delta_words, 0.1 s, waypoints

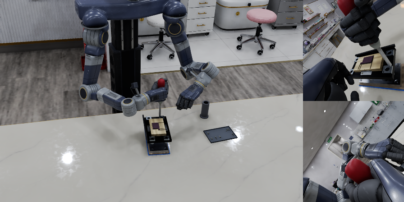R 81 891 1461, 28 -9 95, 95 -9 -29, 0, tips 35 62 103, 20 35 71, 6 36 68, -9 32 63, -22 31 60. L 173 997 1369, -21 96 -20, 69 29 66, 6, tips 17 -32 107, 18 -62 108, 6 -44 74, -10 -40 66, -21 -39 59. Base. Camera 1149, 1 57 82, 100 -2 0

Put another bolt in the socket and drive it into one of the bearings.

R down 4 tipaway 1t499502499i502510484m500509488r499511491l500508488 L down 1 away 1 close 1t500500500i500500500m500500500r500500500l500500500 B500499500
